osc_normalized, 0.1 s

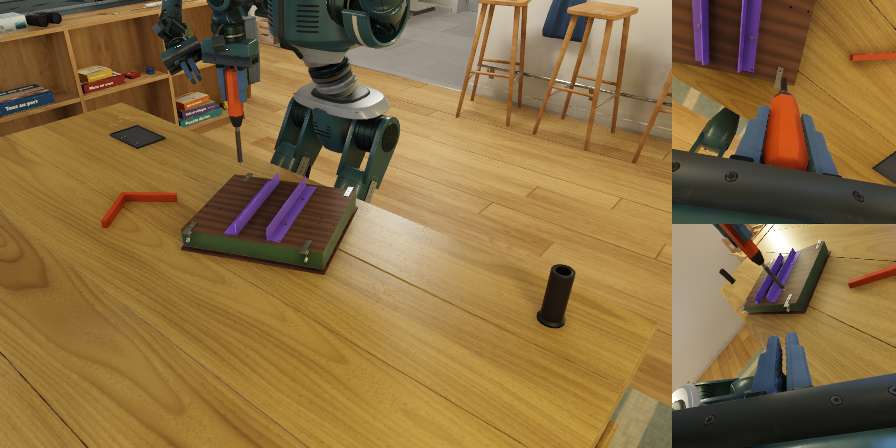R 289 -197 213, 33 87 -38, 79 -47 -40, 6. L 395 88 254, 0 -1 -100, 40 -92 1, 31. Base. Camera 1159 1033 661, -65 -55 -52, -65 76 0

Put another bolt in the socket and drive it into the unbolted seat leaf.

[0.054, -0.084, -0.044, 0.008, 0.200, -0.105, 0.86, 0.002, 0.010, -0.032, -0.004, -0.006, 0.020, 0.98, 0.000, 0.000, 0.000]
